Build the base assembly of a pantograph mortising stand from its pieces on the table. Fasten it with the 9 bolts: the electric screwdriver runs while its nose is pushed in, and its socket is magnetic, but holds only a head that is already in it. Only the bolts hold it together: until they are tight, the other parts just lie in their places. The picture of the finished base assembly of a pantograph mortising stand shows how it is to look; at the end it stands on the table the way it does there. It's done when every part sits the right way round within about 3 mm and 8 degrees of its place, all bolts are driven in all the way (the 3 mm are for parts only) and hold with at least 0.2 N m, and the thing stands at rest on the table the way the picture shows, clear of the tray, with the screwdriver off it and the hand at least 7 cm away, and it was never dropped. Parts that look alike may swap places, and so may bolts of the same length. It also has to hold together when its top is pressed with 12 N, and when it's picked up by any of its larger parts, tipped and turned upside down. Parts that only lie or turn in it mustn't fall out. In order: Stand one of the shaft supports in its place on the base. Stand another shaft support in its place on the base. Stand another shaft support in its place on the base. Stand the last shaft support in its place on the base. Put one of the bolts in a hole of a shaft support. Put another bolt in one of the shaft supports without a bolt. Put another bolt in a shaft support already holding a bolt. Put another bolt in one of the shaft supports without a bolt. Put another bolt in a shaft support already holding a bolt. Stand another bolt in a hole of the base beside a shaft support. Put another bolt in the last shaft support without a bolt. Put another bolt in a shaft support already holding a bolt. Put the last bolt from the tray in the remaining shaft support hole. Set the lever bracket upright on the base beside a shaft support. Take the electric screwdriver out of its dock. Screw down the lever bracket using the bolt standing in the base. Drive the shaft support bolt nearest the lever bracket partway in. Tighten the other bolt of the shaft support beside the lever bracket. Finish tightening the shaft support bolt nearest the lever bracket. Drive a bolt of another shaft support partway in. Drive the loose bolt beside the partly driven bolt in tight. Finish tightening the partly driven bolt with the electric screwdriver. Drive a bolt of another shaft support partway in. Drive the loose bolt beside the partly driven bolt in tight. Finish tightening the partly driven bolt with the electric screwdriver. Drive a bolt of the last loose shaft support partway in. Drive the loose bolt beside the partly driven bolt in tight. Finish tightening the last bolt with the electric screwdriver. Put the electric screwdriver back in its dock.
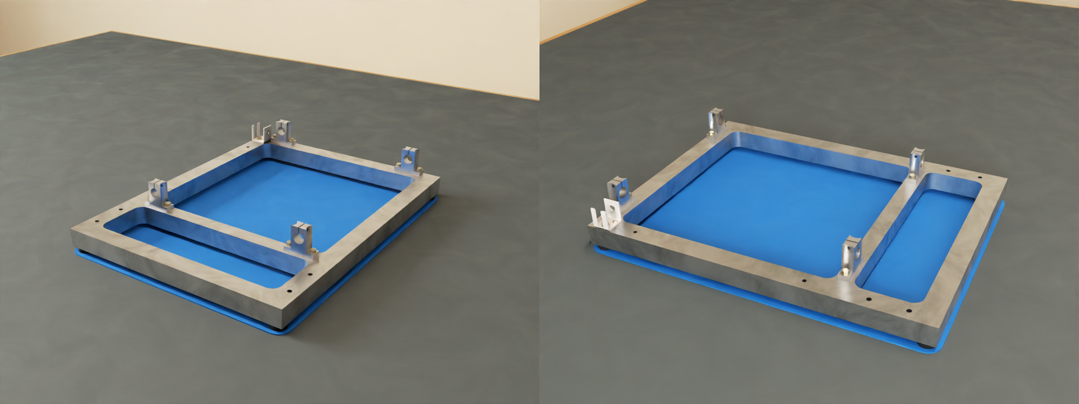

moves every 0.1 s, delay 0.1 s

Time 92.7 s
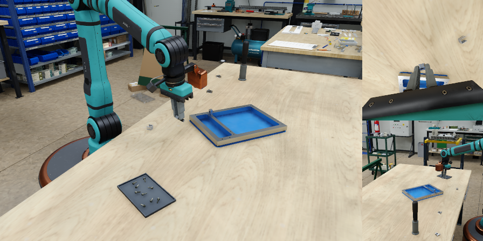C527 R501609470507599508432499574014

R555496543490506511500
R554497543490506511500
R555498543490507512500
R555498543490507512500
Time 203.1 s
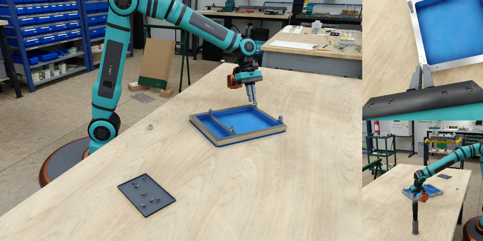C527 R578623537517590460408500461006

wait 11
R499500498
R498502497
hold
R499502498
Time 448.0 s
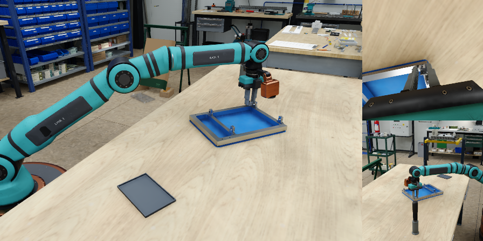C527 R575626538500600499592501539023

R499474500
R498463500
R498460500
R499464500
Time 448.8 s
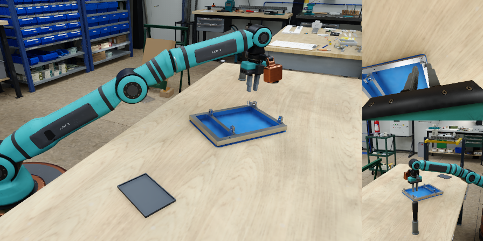C527 R576611538500600499592500539023

hold
hold
hold
B503504500
B509513500
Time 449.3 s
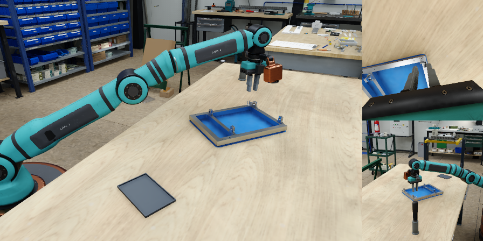C527 R576611538500600499592501539023

B516525500
R498501500 B522536500
B528545500
B532551500
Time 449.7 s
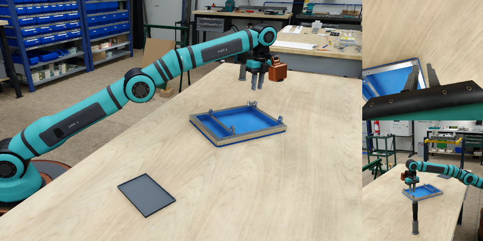C527 R586611546500600499592501539023

B535555500
B536556500
B535555500
B532550500
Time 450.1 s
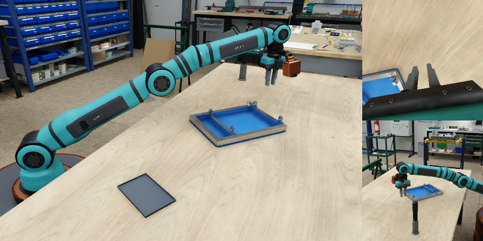C527 R607611563499600499592501539023

B527543500
B522534500
B515524500
B508513500
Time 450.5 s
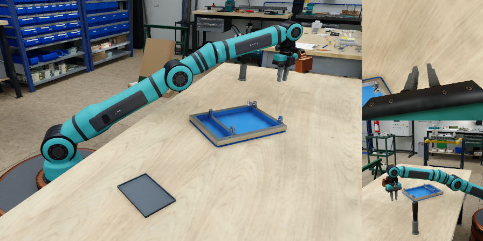C527 R622611574499600499592501539023

hold
hold
B500500500
B501502500
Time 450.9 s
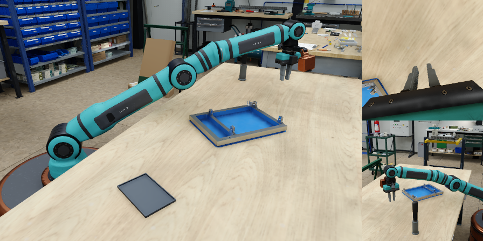C527 R624610576500600499592501539023

B502503500
B502504500
B502504500
B503504499
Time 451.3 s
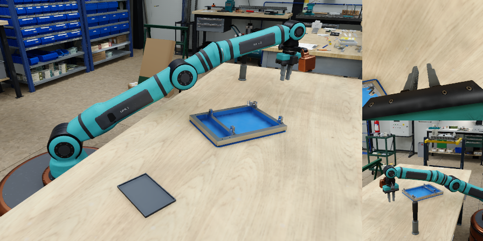C527 R626611577500600499592501539023

B504505500
B504506500
B504506500
B504507500
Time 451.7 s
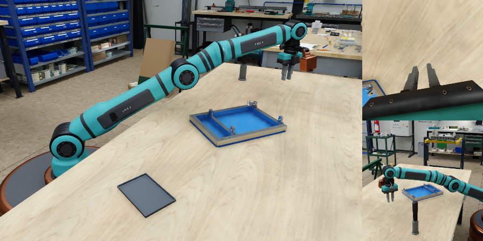C527 R628611579499600499592501539023

B504507500
B505508500
B505508500
B505508500
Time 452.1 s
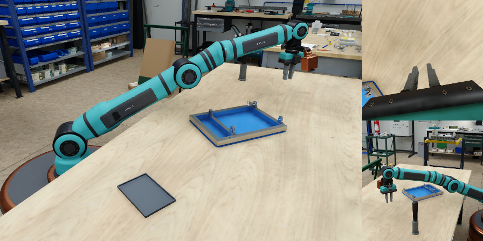C527 R630611580500600499592501539023

B505509500
B506509500
B506509500
B506509500
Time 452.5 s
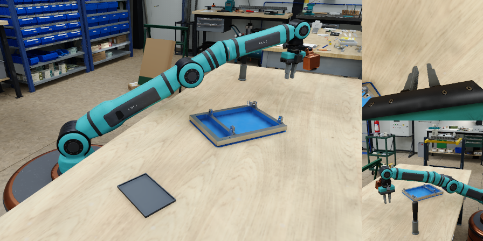C527 R634611584500600499592501539023

B506510500
B506510500
B506510500
B506510500
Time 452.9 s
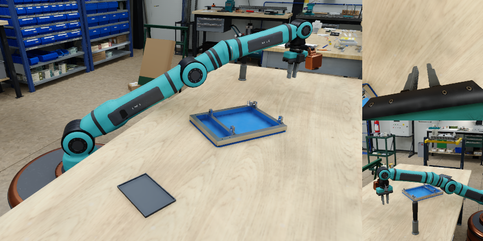C527 R637611586500600499592501539023

B506510500
B506509500
B506509500
B506509500
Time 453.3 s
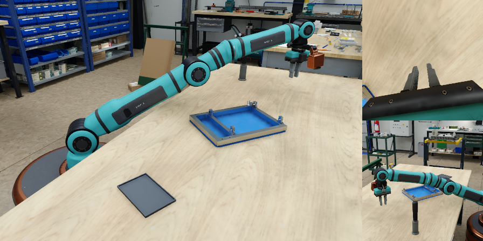C527 R641611589500600499592501539023

B506510500
B506509500
B506509500
B505508500
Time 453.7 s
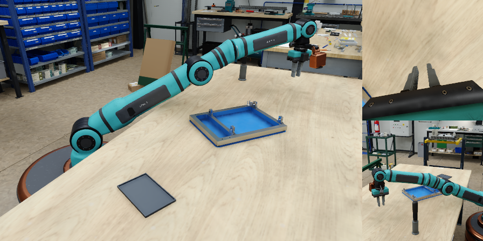C527 R644611592500600499592501539023

B505508500
B505507500
B505507500
B504507500
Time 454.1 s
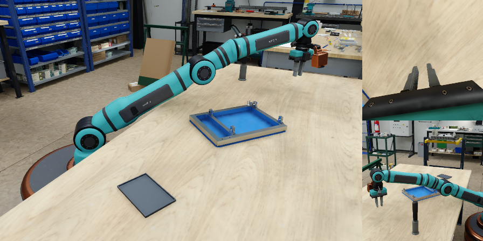C527 R648611594500600499592501539023

B504506500
B503505500
B503505500
B503505500
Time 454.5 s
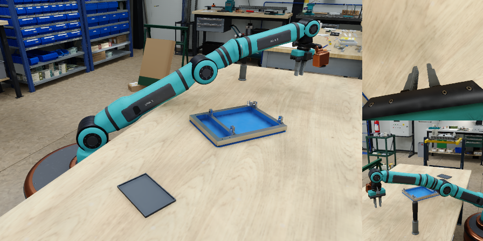C527 R650610596500600499592501539023

B503504500
B502503500
R500502500 B500499500
R500503500 B500499500
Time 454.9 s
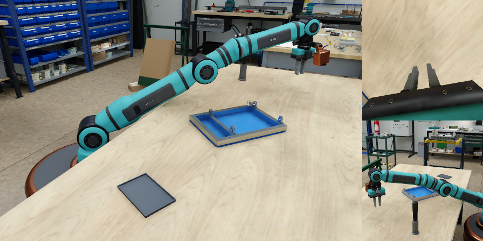C527 R650609596500600499592500539023

B499499500
B499499500
R500504500
B499499500
R500504500
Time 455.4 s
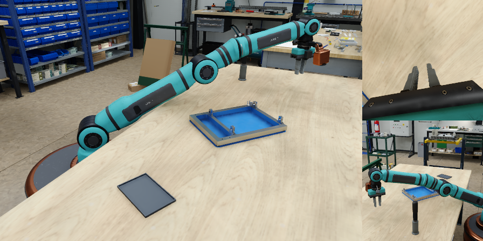C527 R650609596500600499592500539023

R500504500
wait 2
R499499500
R499498500500500500500
hold
R499499499
hold
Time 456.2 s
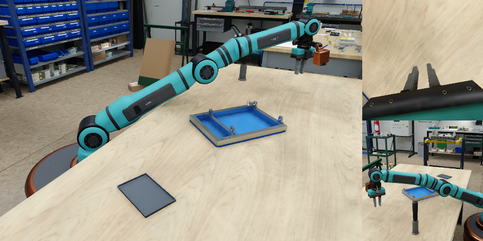C527 R650609597500600499592500539023

hold
hold
hold
R499499499
hold
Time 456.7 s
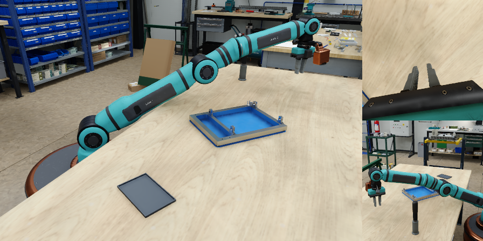C527 R650608597501600499592500539023

hold
R499499499
hold
R499499499500500500500
R498498499
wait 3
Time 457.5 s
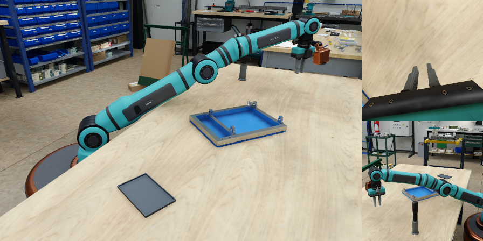C527 R650608597501600499592500539023

R498498499
hold
hold
hold
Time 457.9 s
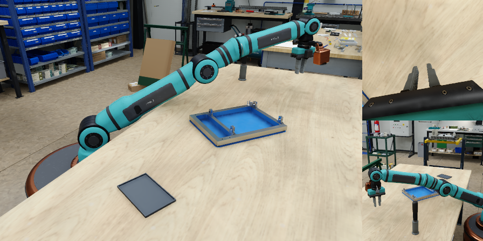C527 R650608597500600499592500539023

hold
hold
hold
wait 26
R496498499
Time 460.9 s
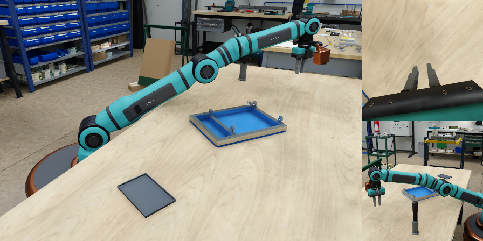C527 R650608597500600499592500539023

R495498498
R492496498
R490495497
R485491497500499500500
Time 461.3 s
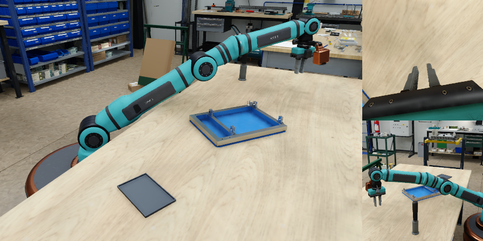C527 R649608596500600499592500539023

R479488496500498500500
R471483497500495499500
R462477498500492499536
R454472502500487499500
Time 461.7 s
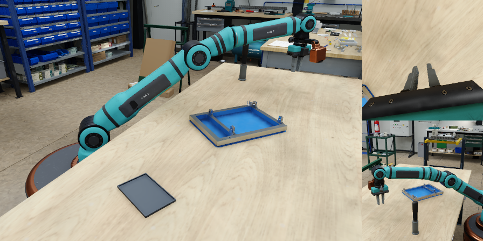C527 R641603596500600499590500543033

R450468507500482500500
R451469511500478500500
R455470514500476500500
R461473515500476500500
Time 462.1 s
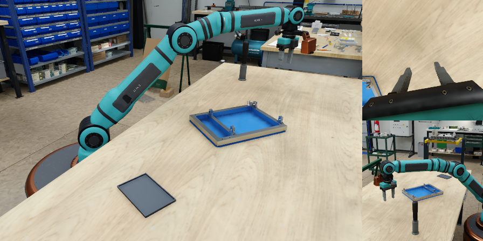C527 R628595598501600499581500559059

R465474516500476500500
R468475518500476500500
R470476520500476500500
R472477520500476500500
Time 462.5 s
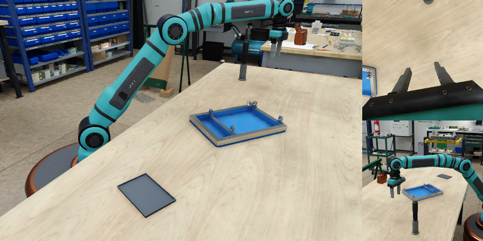C527 R615586604501600499559500581059

R474479520500476500500
R476479521500476500500
R477480521500476500500
R478481521501476501500
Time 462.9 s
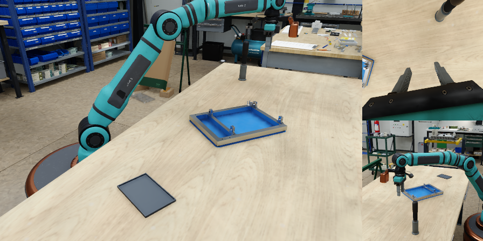C527 R608580611501600499535500594059

R478482522501476501500
R479483522500476501500
R480484523500476500500
R481485525500475500500
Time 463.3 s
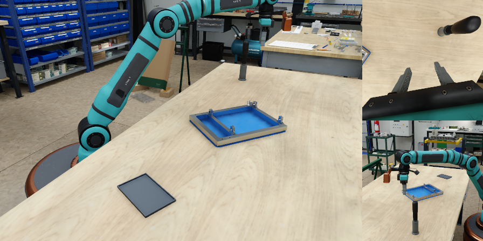C527 R602575619500600499508501600059

R481486526500475500500
R482487526500476500500
R483488528500476500500
R484490529501476500500
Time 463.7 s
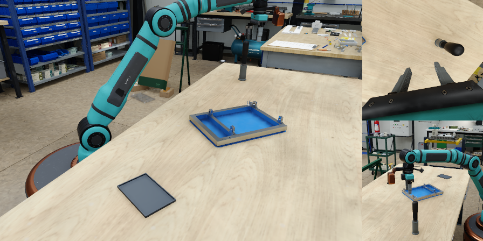C527 R596571628500600499480501598059

R485493531501476500500
R485496534501477500500
R486498536500478500500
R488501536500480501500
